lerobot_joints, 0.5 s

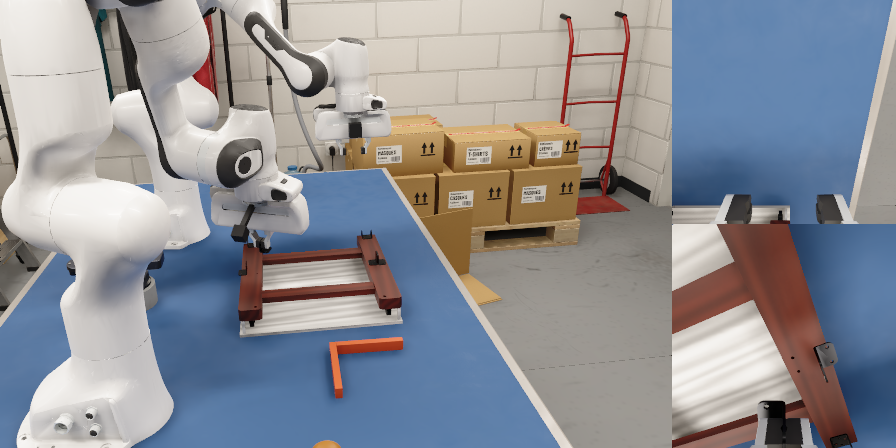R joints 56 1 2 156 7 19 -196, 280 -11 126, 0 8 -100, -92 38 3, 1. L joints -95 30 91 139 -41 49 -65, 530 390 198, 0 0 -100, 100 -1 0, 41. Camera 319 -1138 618, 9 92 -38, 99 -11 -3
{"right_j1.pos": 56.1, "right_j2.pos": 0.7, "right_j3.pos": 1.9, "right_j4.pos": 156.4, "right_j5.pos": 6.9, "right_j6.pos": 19.4, "right_j7.pos": -195.8, "right_grip.pos": 1, "left_j1.pos": -95.1, "left_j2.pos": 29.8, "left_j3.pos": 90.9, "left_j4.pos": 139.4, "left_j5.pos": -40.9, "left_j6.pos": 49.2, "left_j7.pos": -64.7, "left_grip.pos": 51}

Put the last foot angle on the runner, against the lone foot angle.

{"right_j1.pos": 56.3, "right_j2.pos": 3.2, "right_j3.pos": 3.4, "right_j4.pos": 155.6, "right_j5.pos": 0.9, "right_j6.pos": 20.9, "right_j7.pos": -209.5, "right_grip.pos": 0, "left_j1.pos": -95.1, "left_j2.pos": 29.8, "left_j3.pos": 90.9, "left_j4.pos": 139.4, "left_j5.pos": -40.8, "left_j6.pos": 49.2, "left_j7.pos": -64.7, "left_grip.pos": 51}
